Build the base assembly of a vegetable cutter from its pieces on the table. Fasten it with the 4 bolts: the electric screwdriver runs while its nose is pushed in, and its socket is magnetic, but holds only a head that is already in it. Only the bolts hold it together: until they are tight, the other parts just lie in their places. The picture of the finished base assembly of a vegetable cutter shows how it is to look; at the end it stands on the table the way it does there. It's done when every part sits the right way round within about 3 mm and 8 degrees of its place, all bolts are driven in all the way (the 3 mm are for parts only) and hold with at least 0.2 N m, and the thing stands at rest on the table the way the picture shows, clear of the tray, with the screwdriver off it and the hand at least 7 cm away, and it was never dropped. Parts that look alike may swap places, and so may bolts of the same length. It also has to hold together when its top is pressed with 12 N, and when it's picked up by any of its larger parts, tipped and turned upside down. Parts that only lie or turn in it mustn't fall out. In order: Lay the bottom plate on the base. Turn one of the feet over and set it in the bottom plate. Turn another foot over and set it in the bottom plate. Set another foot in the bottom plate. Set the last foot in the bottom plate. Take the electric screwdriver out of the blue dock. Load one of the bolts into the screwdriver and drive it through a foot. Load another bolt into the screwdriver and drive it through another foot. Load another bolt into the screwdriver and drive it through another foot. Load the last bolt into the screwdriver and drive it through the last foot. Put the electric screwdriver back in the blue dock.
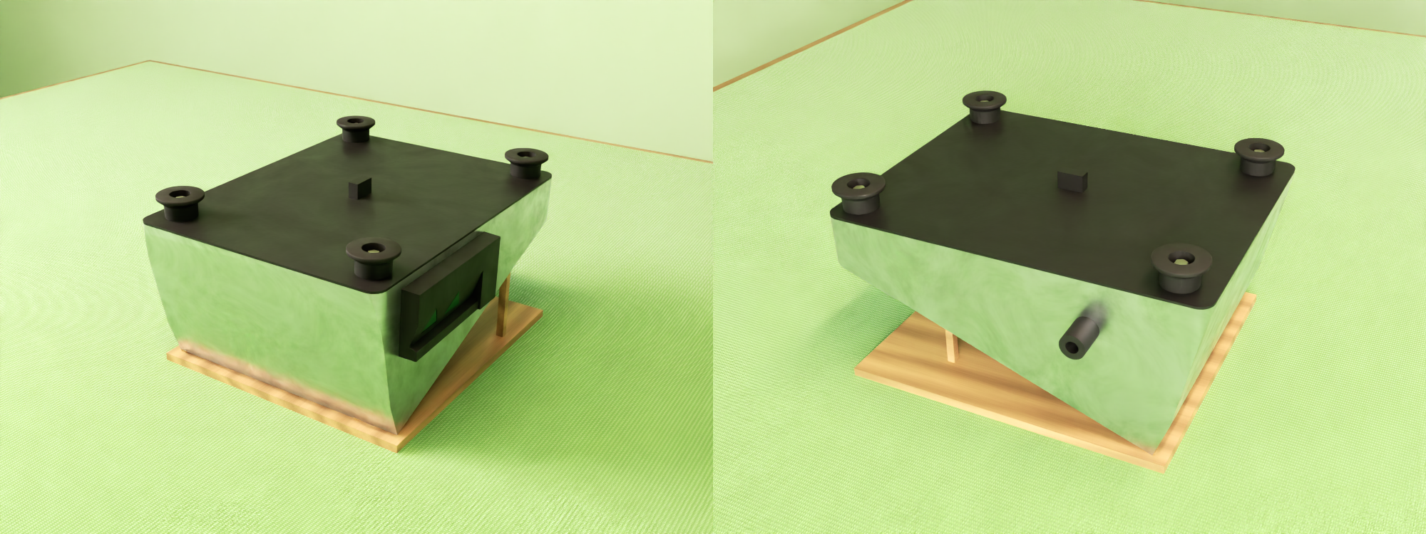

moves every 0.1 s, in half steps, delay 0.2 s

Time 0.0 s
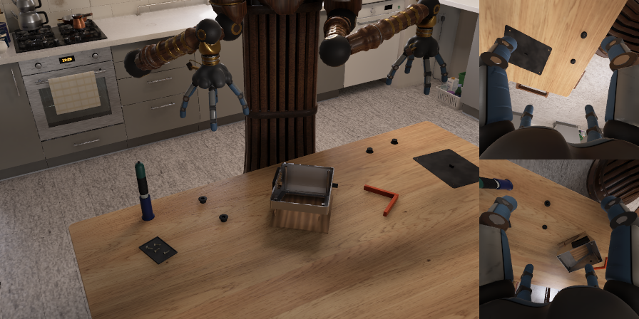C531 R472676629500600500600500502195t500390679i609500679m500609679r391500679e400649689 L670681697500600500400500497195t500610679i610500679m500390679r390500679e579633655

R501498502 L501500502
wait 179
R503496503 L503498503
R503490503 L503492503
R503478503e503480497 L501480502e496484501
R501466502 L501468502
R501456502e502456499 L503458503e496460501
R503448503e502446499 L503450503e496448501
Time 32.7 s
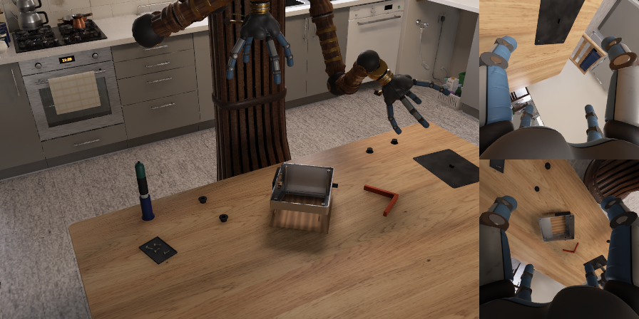C531 R513634620500600500591500542195t500390679i609500679m500609679r391500679e422606645 L664696656573566483520504598195t500610679i610500679m500390679r390500679e607705756

L481466470492530514500e558480499
L479468478494530513500e558478501
L475472485494528513500e557478505
L473476491496528514500e558476509
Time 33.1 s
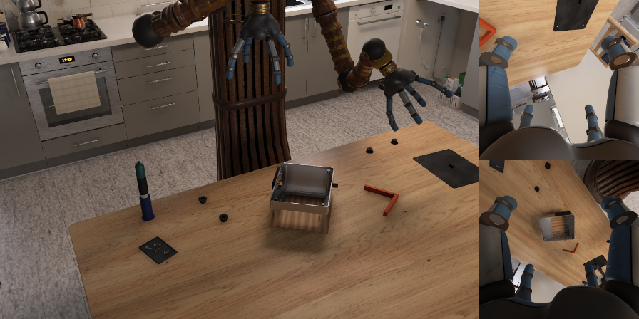C531 R513634620500600500591500542195t500390679i609500679m500609679r391500679e422607645 L658690645557573462541514590195t500610679i610500679m500390679r390500679e618701756

L474482497501528513500e557476511
L474486503501526513500e557476513
L474490512503526513500e557476518
L474496518505524512500e557474520
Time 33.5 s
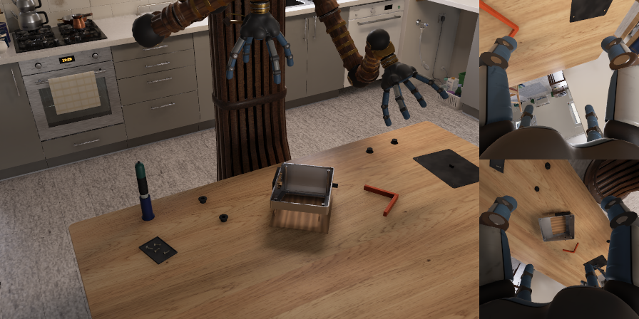C531 R513634620500600500591500542195t500390679i609500679m500609679r391500679e422606645 L652686642543576452556519581195t500610679i610500679m500390679r390500679e630697758

L475502522507520514500e554472521
L479508525508516517500e556470523
L481514530511512520500e556466523
L489520534513504522500e556462521
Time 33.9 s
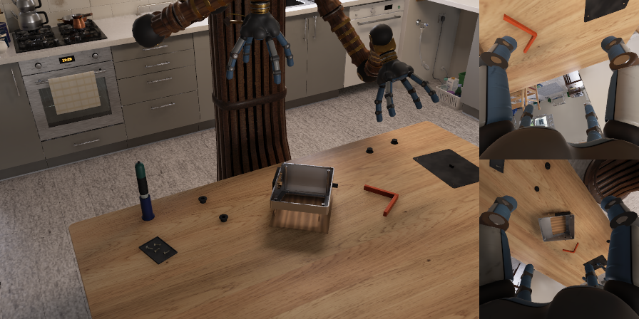C531 R513634620500600500591500542195t500390679i609500679m500609679r391500679e422607645 L644687644528581448568522570195t500610679i610500679m500390679r390500679e641693763

L499526535514492525500e559460520
L509528536516482525500e556458515
L516526531517476523500e547458511
L520522526516474519500e542460507
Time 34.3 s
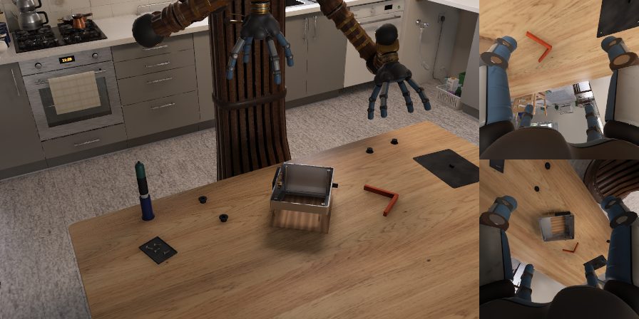C531 R513634620500600500591500542195t500390679i609500679m500609679r391500679e422607645 L640692651513588454567526569195t500610679i610500679m500390679r390500679e652686769

L523520523516472517500e536462504
L525518523515472514500e533466501
L525518521513472512500e529468502
L524516519511470511500e525472500
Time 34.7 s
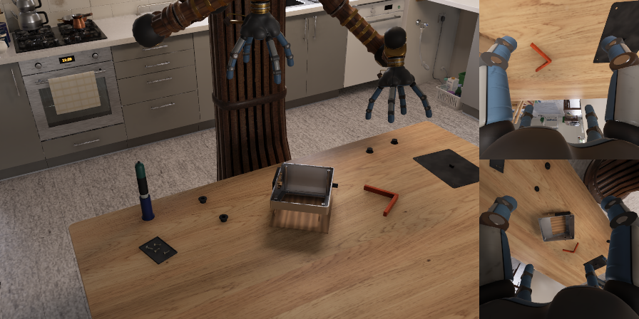C531 R513634620500600500591500542195t500390679i609500679m500609679r391500679e422607645 L643700658506594468546526585195t500610679i610500679m500390679r390500679e661679772

L524514519511470511500e523472500
L524512519510472509500e521474499
L524510517511472507500e519474499
L522510516511474507500e518474496
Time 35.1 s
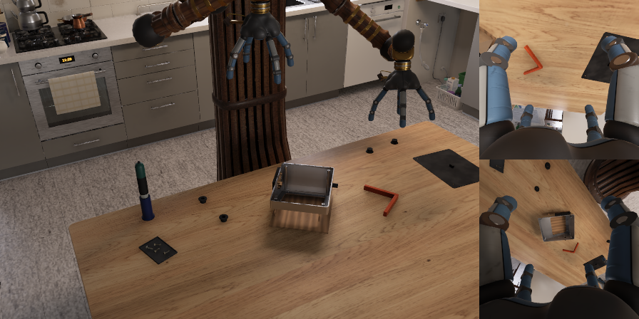C531 R513634620500600500591500542195t500390679i609500679m500609679r391500679e422607645 L648704662503597478522521595195t500610679i610500679m500390679r390500679e666673774

L522510516509474505500e517476498
L522508516507476504500e515478500
L521506516507476504500e513480499
L521506516507478504500e513480497
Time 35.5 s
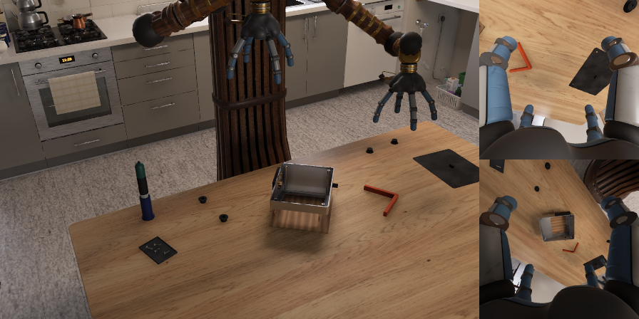C531 R513634620500600500591500542195t500390679i609500679m500609679r391500679e422607645 L653707666502599486501514599195t500610679i610500679m500390679r390500679e670668775

L519506515507480504500e513482497
L517504515508480502500e512482495
L515502512506482502500e510482494
L513502512506484502500e507484496
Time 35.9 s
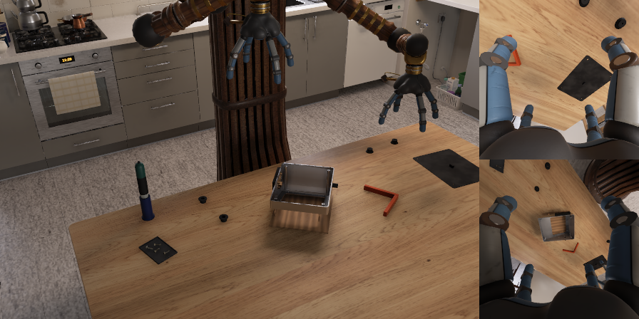C531 R513634620500600500591500542195t500390679i609500679m500609679r391500679e422607645 L658709669501600491483509598195t500610679i610500679m500390679r390500679e673664776

L513502512506484502500e507488498
L513502512504486501500e507488498
L511502511504488501500
L510500509504488501500e505490495
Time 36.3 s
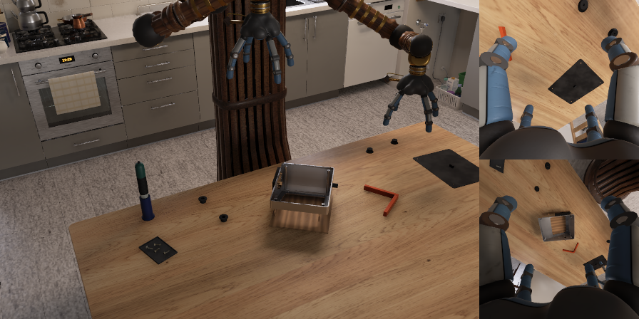C531 R513634620500600500591500542195t500390679i609500679m500609679r391500679e422607645 L661710672501600496469504595195t500610679i610500679m500390679r390500679e675661776

L508500508504490501500
L506500508502492501500e503490497
L504500507502494501500
L503500505502496501500
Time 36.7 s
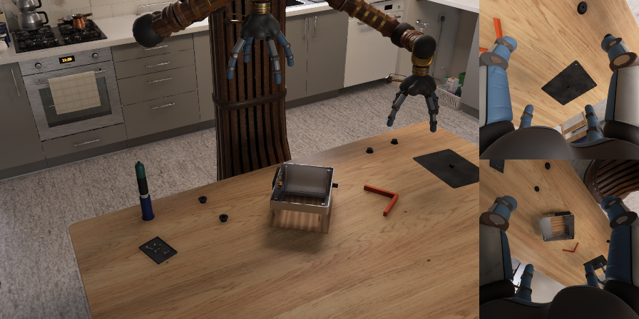C531 R513634620500600500591500542195t500390679i609500679m500609679r391500679e422607645 L664710674500600499461501592195t500610679i610500679m500390679r390500679e676659776

L501500502500498500500
hold
hold
hold
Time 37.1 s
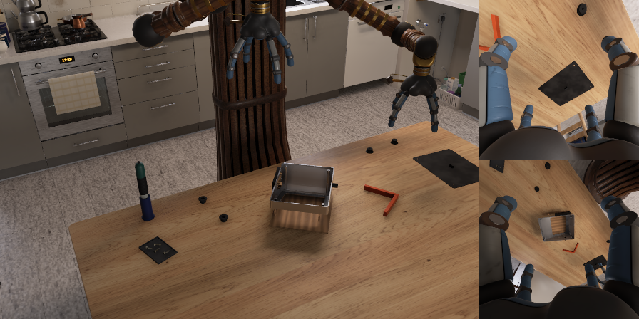C531 R513634620500600500591500542195t500390679i609500679m500609679r391500679e422606645 L665710674500600500458500591195t500610679i610500679m500390679r390500679e677658777

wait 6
R494504500500504500500 L490498499500502500500e507484489
R486512496500510500500e488498505 L477496494500508500500e515466483
R479520492500516500500e476486512 L461496483500516500500e512468472
R472524490500522500500e466474518 L445496475500520500500
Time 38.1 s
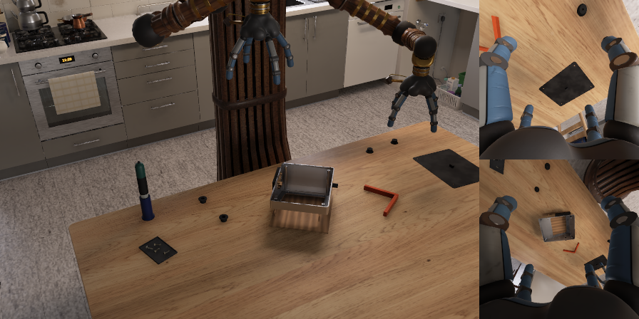C531 R513635620500600500592500540195t500390679i609500679m500609679r391500679e421607645 L663711674500600500459500591195t500610679i610500679m500390679r390500679e677657777

R462534486500528500500e458466526 L431494465500526500500
R455544484498534499500e450458532 L422492458500530500500e485492434
R453546481499536498500e453456535 L414492456500532500500
R453542481499536498500e461458531 L414490458498534499500e477484432
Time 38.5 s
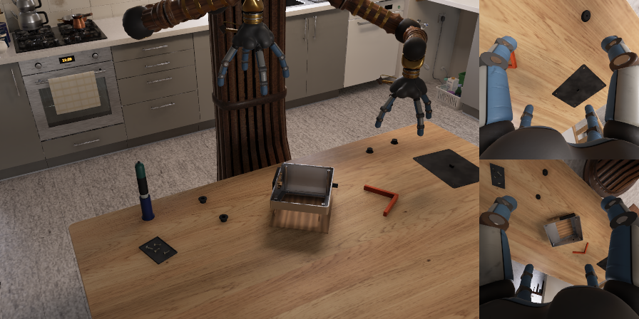C531 R507641617499600500597501525195t500390679i609500679m500609679r391500679e413601650 L653710668500600500473500596195t500610679i610500679m500390679r390500679e678652769

R451546483500538500500 L413496462499534502500
R451544483500538500500e472516519 L414490458499534502500
R454552486500536500500 L413494456499534502500
R455550484498536499500 L414490456498534499500e466482427
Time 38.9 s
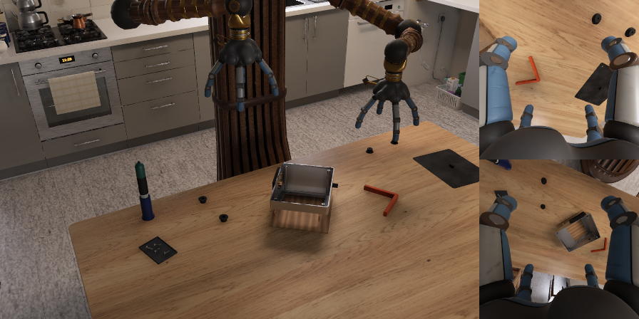C531 R495653612499600500600501493195t500390679i609500679m500609679r391500679e403594657 L631708657500600501502499600195t500610679i610500679m500390679r390500679e674649754

R457550482498536499500 L414492458498534499500
R460548485498536499500 L412494460499534502500
R460544485500536500500e486522513 L413494460499534502500e453484429
R459542485500536500500 L416494459498534499500
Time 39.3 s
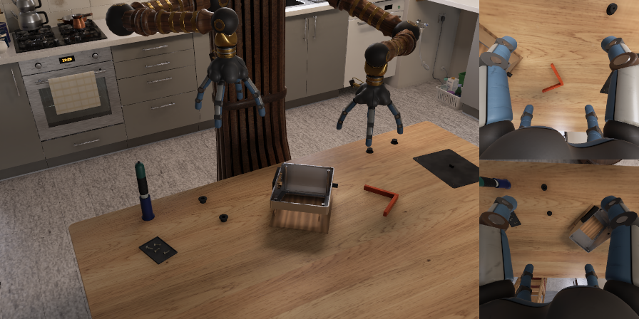C531 R486663608500600500595500469195t500390679i609500679m500609679r391500679e397601662 L614707648501600501525499597195t500610679i610500679m500390679r390500679e666646738

R455542484498536501500 L418494457498534501500
R455544484498536501500 L418494459498534501500e446482438
R455544484500536500500 L420492460498534499500
R455546484500538500500 L418494459498534499500
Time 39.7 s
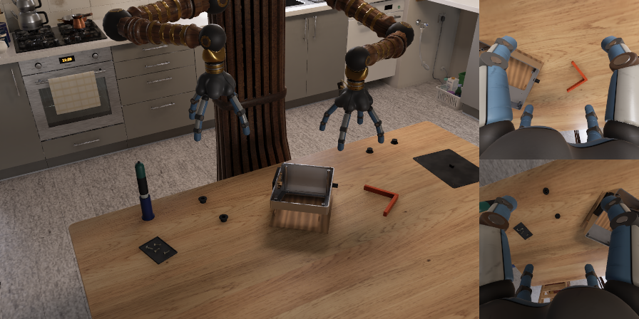C531 R475675603500600500580500440195t500390679i609500679m500609679r391500679e393606666 L593706636500600501552499585195t500610679i610500679m500390679r390500679e655643723

R457544482498536501500e493524511 L416494459499532502500
R459542483498534501500 L416492457499532502500
R465534484498530499500e498532506 L420492458498532501500
R471528486500526500500 L423492465498532501500e430482452
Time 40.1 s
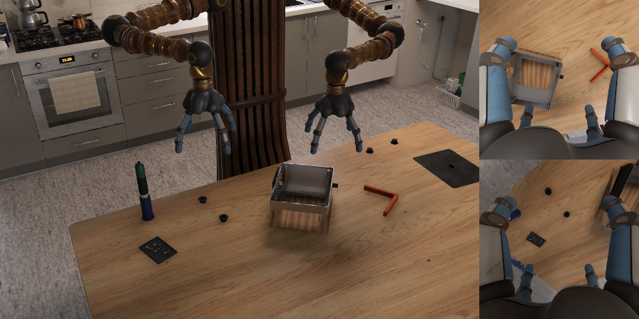C531 R465685598500600500560500420195t500390679i609500679m500609679r391500679e389612670 L574705626500600501573499569195t500610679i610500679m500390679r390500679e641638709

R480520490499520502500e504528499 L431492471498528501500
R485512494498514501500 L445494475496524499500
R492506500498508499500 L460498481498518499500
L471498486498512501500
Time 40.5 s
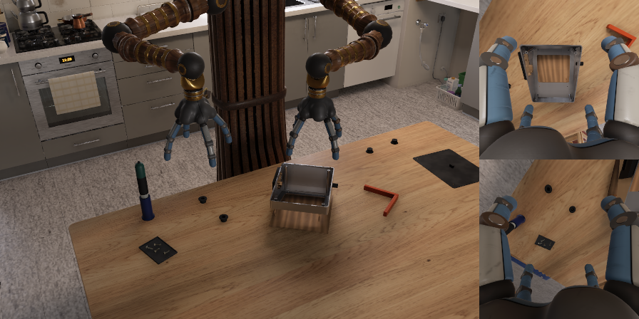C531 R459692595499600500544501410195t500390679i609500679m500609679r391500679e388618671 L558704618500600501587499550195t500610679i610500679m500390679r390500679e626634699

L483498493498506501500
L494498498
hold
R501498502
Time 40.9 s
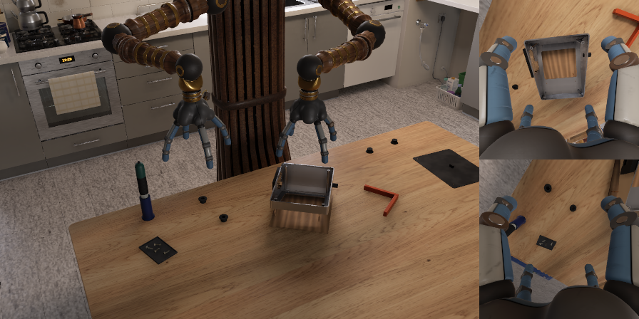C531 R458692594500600500542500409195t500390679i609500679m500609679r391500679e388619672 L552704615501600500590499543195t500610679i610500679m500390679r390500679e619633695

L501498504
hold
hold
hold
hold
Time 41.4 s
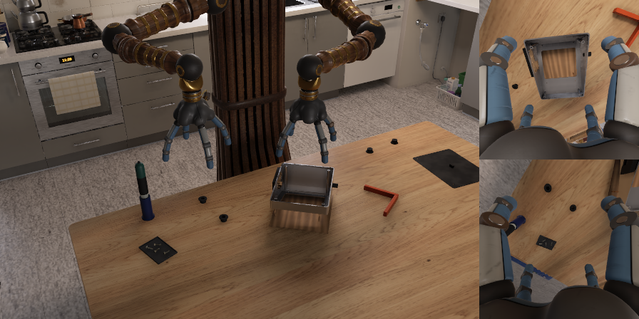C531 R458693594500600500542500409195t500390679i609500679m500609679r391500679e388619672 L552704614500600500590500543195t500610679i610500679m500390679r390500679e619633695

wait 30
Li505500498r495500498
Li517500492r483500492
Li520500490r480500490
Li524500486r476500486
Li518500488r482500488
Li513500491r487500491
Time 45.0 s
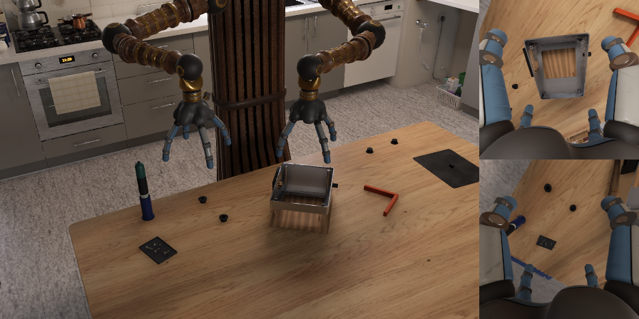C531 R458693594500600500542500409195t500390679i609500679m500609679r391500679e388619672 L552704614500600500590500543195t500610679i623500673m500390679r377500673e619633695

Li508500494r492500494
Li506500496r494500496
Li504500497r496500497
hold
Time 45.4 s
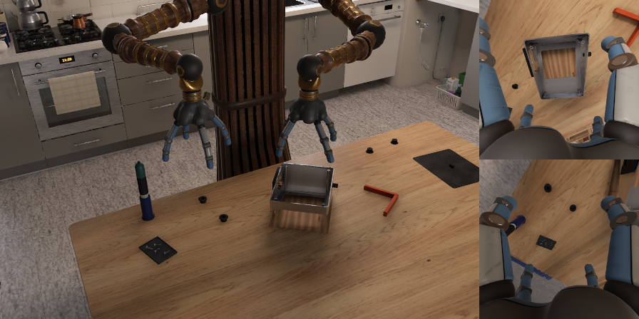C531 R458693594500600500542500409195t500390679i609500679m500609679r391500679e388619672 L552704614500600500590500543195t500610679i643500660m500390679r357500660e619633695

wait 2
L507498506t500496500m500504500
L520502512500496500500t500490500m500510500
L538508519500490500500t500488500m500512500
L557510526500484500500t500490500m500511500e544510522
L574512532500480500500t500493500m500511500
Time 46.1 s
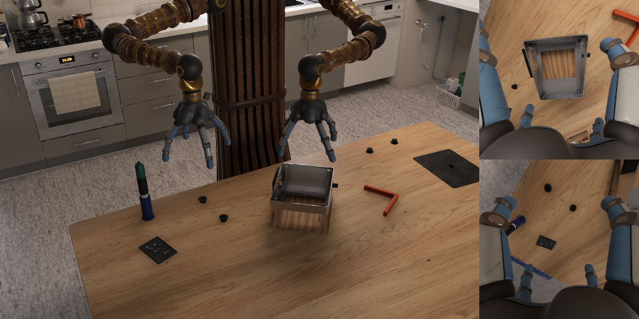C531 R458693594500600500542500409195t500390679i609500679m500609679r391500679e388619672 L554704615501600500590500544191t500605679i646500658m500395679r354500658e621633696

L583514537500476500500t500495500m500511500
L587518540502474501500t500495500m500511500e561522543
L587518538502474501500t500494500m500511500
L590518537500472500500t500493500m500511500
